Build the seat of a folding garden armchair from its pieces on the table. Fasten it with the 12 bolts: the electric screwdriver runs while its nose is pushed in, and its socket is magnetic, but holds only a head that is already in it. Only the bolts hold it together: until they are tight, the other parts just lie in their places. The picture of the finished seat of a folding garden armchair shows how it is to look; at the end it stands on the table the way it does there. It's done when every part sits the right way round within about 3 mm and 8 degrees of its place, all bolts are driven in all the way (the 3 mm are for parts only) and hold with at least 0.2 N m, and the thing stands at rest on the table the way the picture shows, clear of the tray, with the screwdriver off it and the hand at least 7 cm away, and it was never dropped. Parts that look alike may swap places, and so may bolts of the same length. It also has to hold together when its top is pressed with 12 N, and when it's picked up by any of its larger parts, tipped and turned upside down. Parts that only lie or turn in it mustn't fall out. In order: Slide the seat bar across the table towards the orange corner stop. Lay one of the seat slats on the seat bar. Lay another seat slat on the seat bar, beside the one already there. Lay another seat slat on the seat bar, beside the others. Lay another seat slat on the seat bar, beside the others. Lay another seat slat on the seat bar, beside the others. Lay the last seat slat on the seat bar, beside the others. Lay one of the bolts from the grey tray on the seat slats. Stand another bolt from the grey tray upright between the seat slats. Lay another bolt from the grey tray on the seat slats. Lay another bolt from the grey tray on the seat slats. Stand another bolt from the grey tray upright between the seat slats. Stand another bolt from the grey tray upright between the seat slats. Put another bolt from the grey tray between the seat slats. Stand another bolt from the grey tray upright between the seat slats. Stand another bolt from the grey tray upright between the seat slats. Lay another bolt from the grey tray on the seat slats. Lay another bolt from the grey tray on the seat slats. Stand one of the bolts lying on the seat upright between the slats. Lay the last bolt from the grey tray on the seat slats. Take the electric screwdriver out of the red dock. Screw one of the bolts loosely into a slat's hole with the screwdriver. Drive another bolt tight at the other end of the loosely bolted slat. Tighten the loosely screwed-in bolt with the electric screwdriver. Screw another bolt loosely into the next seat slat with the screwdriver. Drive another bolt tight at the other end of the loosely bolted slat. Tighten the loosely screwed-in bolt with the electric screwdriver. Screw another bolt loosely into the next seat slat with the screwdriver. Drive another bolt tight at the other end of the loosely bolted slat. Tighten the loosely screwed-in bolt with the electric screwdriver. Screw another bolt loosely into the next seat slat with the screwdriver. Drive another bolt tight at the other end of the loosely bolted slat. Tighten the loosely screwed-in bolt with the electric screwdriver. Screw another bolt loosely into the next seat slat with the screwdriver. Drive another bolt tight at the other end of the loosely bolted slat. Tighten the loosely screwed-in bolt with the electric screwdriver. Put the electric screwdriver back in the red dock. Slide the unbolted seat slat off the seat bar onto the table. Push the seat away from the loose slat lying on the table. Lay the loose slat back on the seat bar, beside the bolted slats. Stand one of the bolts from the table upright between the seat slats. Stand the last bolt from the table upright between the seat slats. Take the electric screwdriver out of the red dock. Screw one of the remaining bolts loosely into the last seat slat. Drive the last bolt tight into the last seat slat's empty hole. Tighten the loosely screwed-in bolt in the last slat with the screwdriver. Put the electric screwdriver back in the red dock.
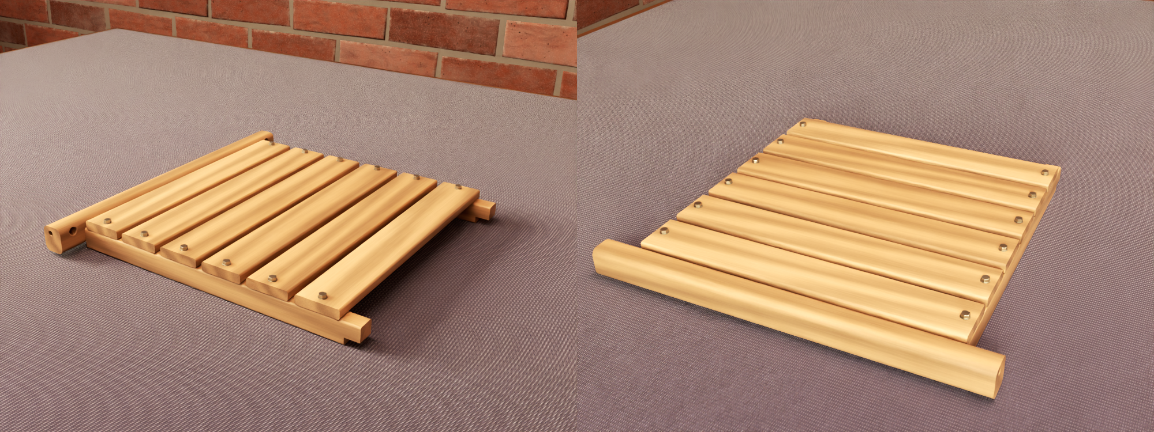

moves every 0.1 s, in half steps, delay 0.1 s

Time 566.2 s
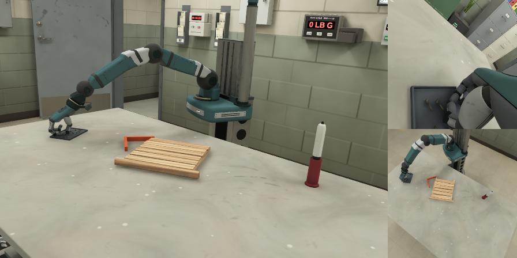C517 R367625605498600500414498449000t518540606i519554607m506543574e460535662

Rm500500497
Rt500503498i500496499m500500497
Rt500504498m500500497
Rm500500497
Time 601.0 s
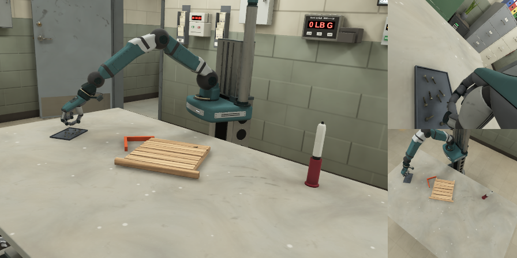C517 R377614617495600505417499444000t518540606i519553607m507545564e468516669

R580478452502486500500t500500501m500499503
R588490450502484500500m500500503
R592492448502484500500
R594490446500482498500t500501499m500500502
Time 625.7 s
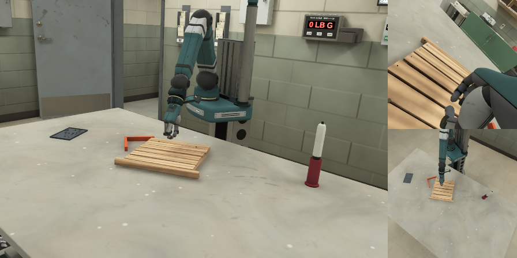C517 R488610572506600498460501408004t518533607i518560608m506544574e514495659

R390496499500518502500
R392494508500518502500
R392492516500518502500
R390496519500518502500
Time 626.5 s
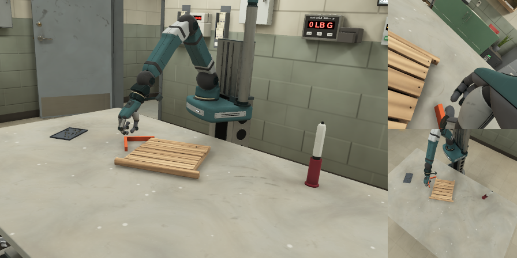C517 R445609575504600498438501422004t518533607i518560608m506544574e498501657

R398502532500516502500
R396504536500516502500
R398504542500516500500
R398504546500516500500
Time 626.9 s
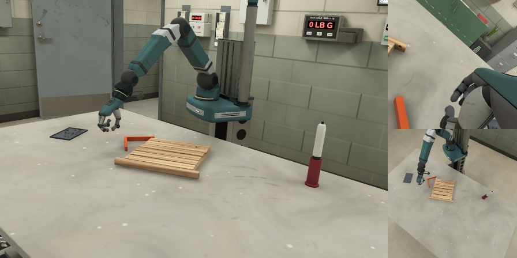C517 R421609582503600498428501431004t518533607i518560608m506544574e487506659

R402502548500516502500
R406504550500516502500
R410502554500516502500
R408506556500516500500
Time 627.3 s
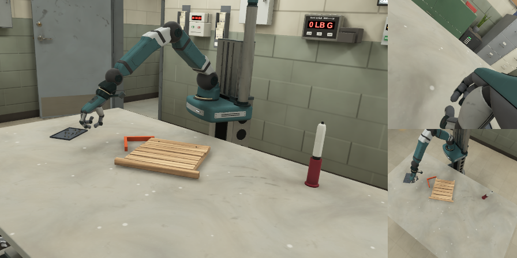C517 R404610590502600498421500439004t518533607i518560608m506544574e480510660

R406508554500514502500t500501500
R408514550500514502500
R414520546500512502500t500501499
R426534536500510500500t500501499i500498499m500500499
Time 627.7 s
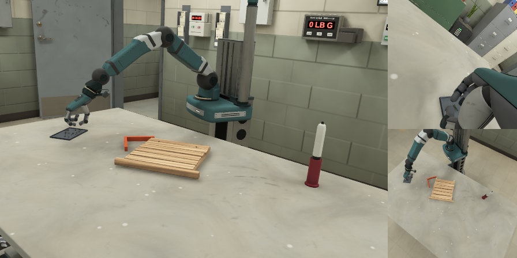C517 R385611600502600498415500448003t518534607i518560608m506544574e471517663

R438542524500508500500m500500497
R454540514
R468528508500502502500
R484514504m500500499
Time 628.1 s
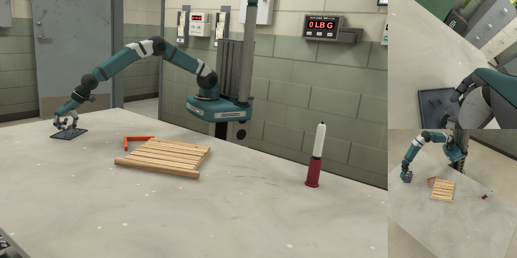C517 R372619606502600498412501453002t518535606i518558607m506544572e463527663

Rm500500499
hold
Rt500501500
R500500500
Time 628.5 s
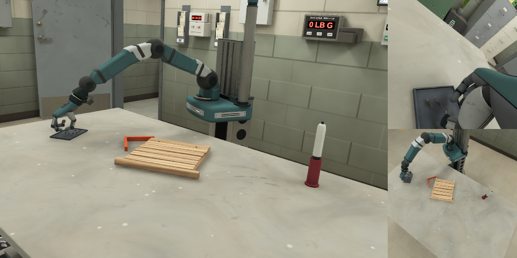C517 R370621606501600498412500453001t518535606i518558607m506544571e462529663

hold
Rt500499500i500501500
Rt500497501i500503501m500500502
Rt499495501i499505501m500500504
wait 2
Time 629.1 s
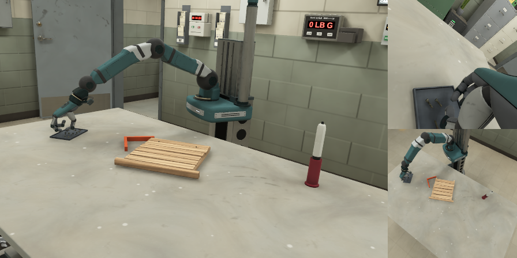C517 R370621606501600498412500453007t517531607i518563608m506544574e462529663

Rt500502500i500498500
Rt501505498i501495498m500500499
Rt501512495i502489495m500500497
Rt502517491i503485491
Ri502488493m500500497
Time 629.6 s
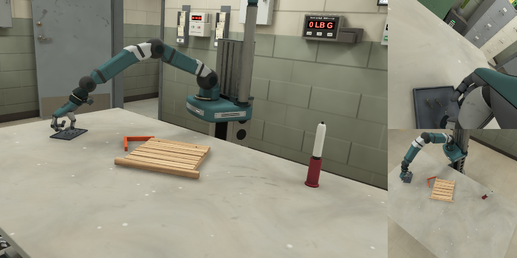C517 R370621606501600498412500453000t518538604i519555605m506544572e462529663

Rt499493502i498507504m500500502
Rt499492503m500500503
Rt499492504
hold
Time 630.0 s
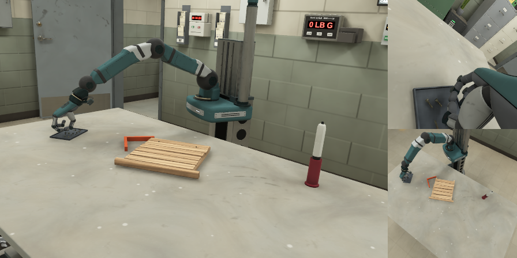C517 R370621606501600498412500453000t518536605i519559607m506544574e462529663

hold
Rt500502500i500498500
Rt501504498i501496499m500500499
Rt501510495i502491496m500500497
Rt502515491i503486492
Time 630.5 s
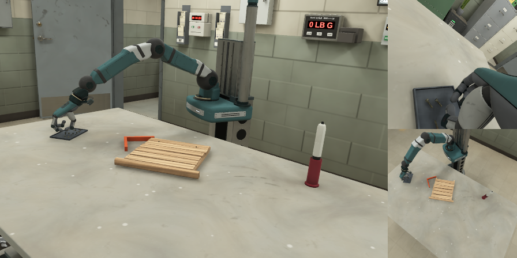C517 R370621606501600498412500453000t518538605i519556606m506544573e462529663

Rt501513494i502489494m500500497
Rt499496503i499504503m500500502
Rt499495503
Ri499505503m500500502
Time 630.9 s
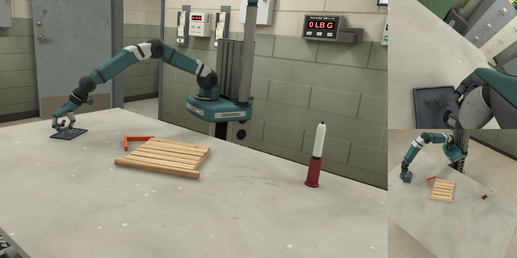C517 R370621606501600498412500453000t518541605i519554606m506544572e462529663

Rm500500501
hold
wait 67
R506506492502496502500
R512514476504488506500
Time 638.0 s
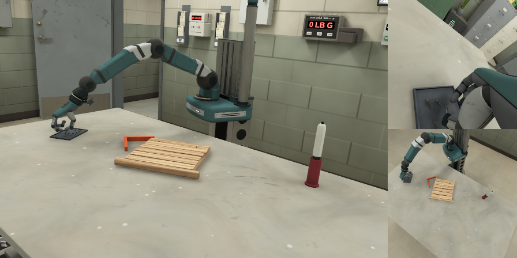C517 R371621606501600499412500452000t517537606i519557608m506544574e462529663

R512520474504486506500
R508518484
R502514498500498502500
R502510500
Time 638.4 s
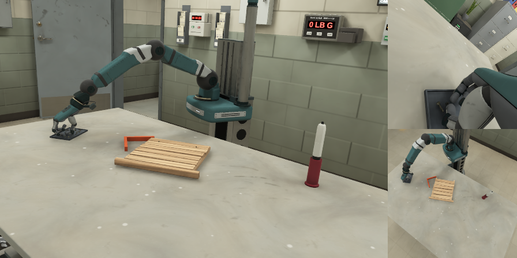C517 R372624602498600500415499447000t517537606i519557608m506544574e462531661

R502506500
R500502500
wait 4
R500502500
R500504500
R500506500
hold
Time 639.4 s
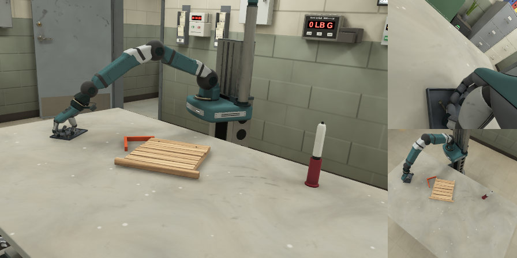C517 R372625602498600500416498447000t517537606i519557607m506544574e462531661

Ri499501501
R500506502
hold
R500508502
Rt500504501i500496501
hold
R500506502t500504500i500496500
Rt500504500i500496500
R502508500t500500499i500499499
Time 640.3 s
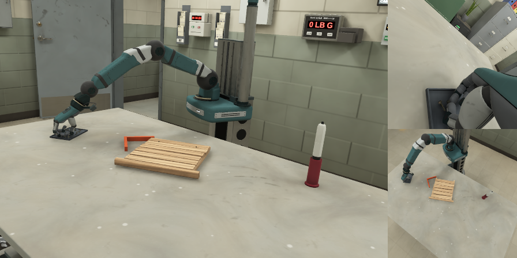C517 R372625602497600500415498447000t517540607i519554608m506544574e462531661

Rt501502498i501497498m500500498
Rt501503497i501496497m500500497
R500508502t501504498m500500497
Rm500500497
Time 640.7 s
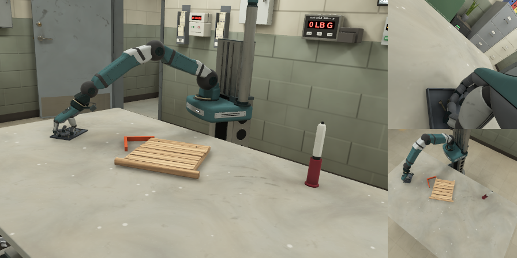C517 R372626602497600500415498447000t518540606i519554607m507544572e462532661

Ri500496499m500500497
Rm500500497
Rm500500497
Rm500500497
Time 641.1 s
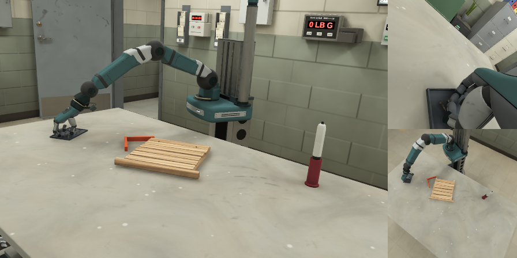C517 R372626602497600500416498447000t518540606i519553607m507544568e462532661

Rm500500497
Rm500500497
R500506502
R500502502m500501498
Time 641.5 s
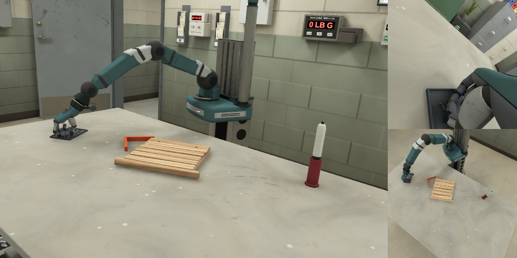C517 R372626602497600500416498447000t518540606i519553607m507544565e462532661

R500496502
R500492500t500502499i500498499
R500488498m500500501
R500482500t500503498i501497498
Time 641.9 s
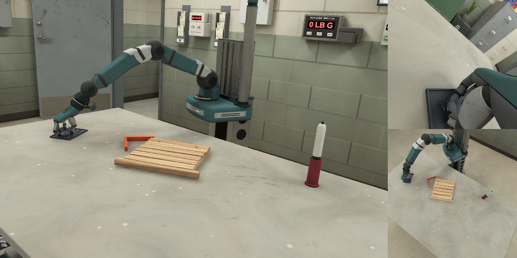C517 R372625602498600500416498447000t518541606i519553607m507545563e463531661

R500482500t500504498i501496498
R500488502
R500496500m500500499
hold
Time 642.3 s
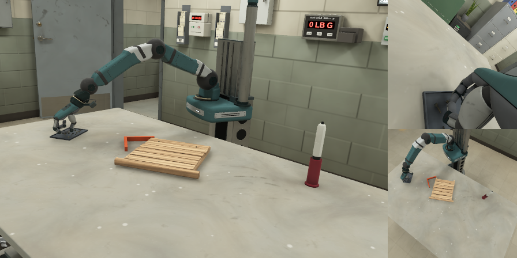C517 R372622602498600500416498447000t518541606i519553607m507545564e463529662

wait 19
Rt500503499
R502484500t500502499i500497498
R506460498500498500500t500501500m500500501
R528452488500496500500i500498499m500500502
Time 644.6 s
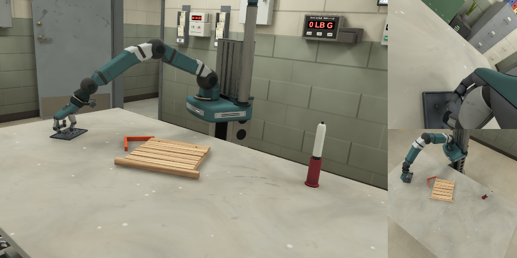C517 R372620602498600500416498446000t518540606i519553607m507545563e464527662

R556458476500492498500m500500503
R578472466500490498500
R588480460500488498500t499500500m500500503
R594490456500486498500
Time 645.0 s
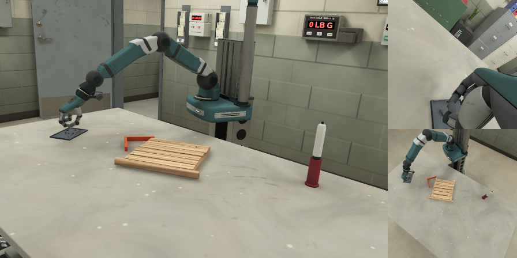C517 R382612598498600500418498443000t518540606i519553608m507544566e470520662

R596496454500484498500m500499502
R596498454500484498500i500499499m500499502
R596496454500486498500
R598494456500486498500
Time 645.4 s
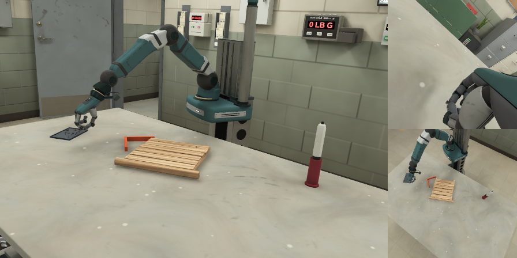C517 R402611589498600500425499434000t517540606i519553608m507544568e479512659

R600494458500484498500t500501500
R604494462500484498500m500500501
R606494468500484498500
R608498474500484498500
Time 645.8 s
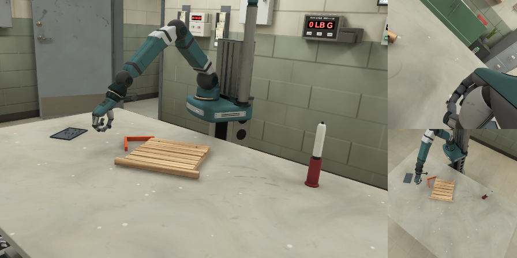C517 R422610581499600500432499426000t517540606i519553608m507543569e488506658

R606500478500484498500
R606500478500484498500
R606498478500484498500
R608500484500484498500
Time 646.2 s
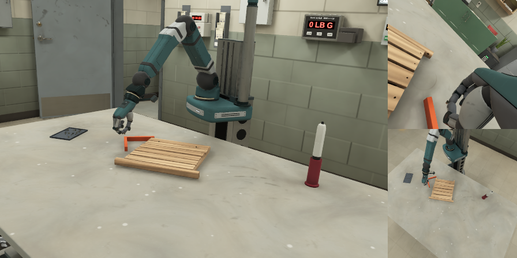C517 R443610577500600499441499419000t517540606i519553608m507543570e497501658

R610500491500482498500
R610500499500482498500
R610502503500482498500
R608506502500482498500
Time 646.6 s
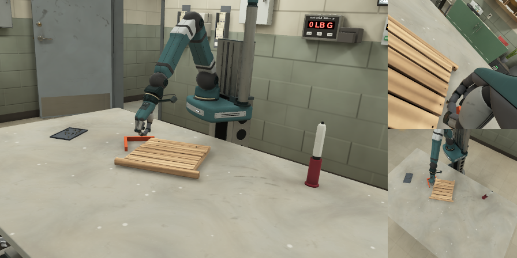C517 R465610575500600499452500412000t517540606i519553608m507543570e506497659

R606510500500482498500t501500500
R604510502500482498500
R604506508500482498500
R592512508502484498500
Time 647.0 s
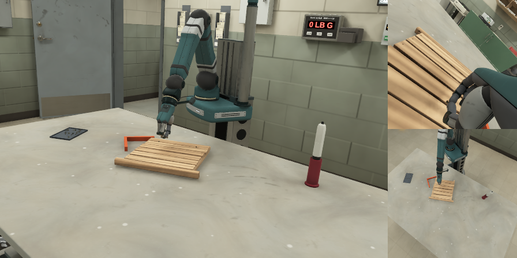C517 R486611576501600499464500407000t518540606i519553608m507543570e513494661

R570520502502488498500
R542526498500492498500
R520522498
R508516500
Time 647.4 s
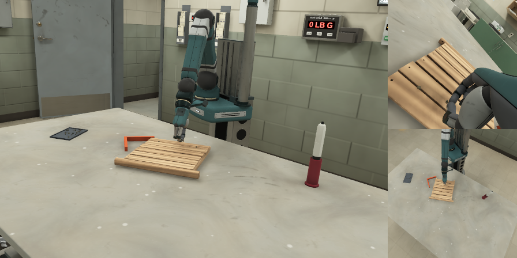C517 R500615577502600500472500404000t518540606i519553607m507543570e517494660

R502510498
R502508500
R500506500
R500504500
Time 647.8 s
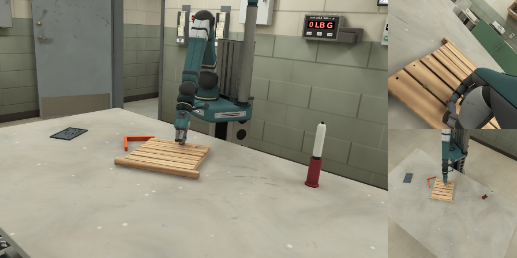C517 R501618577502600500473500404000t518540606i519553607m507543570e517495658

hold
hold
hold
Rt499501500
hold
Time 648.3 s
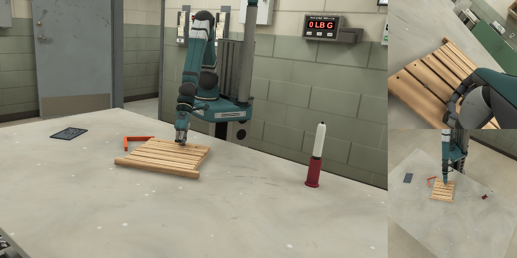C517 R501618577502600500473500404000t518540606i519553607m507543570e517495657

hold
hold
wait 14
Ri500499500
Rt501501499
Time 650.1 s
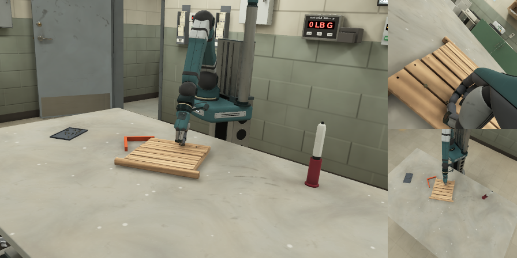C517 R501618577502600500473500404000t517540607i519553607m507543570e517495657

hold
hold
hold
hold
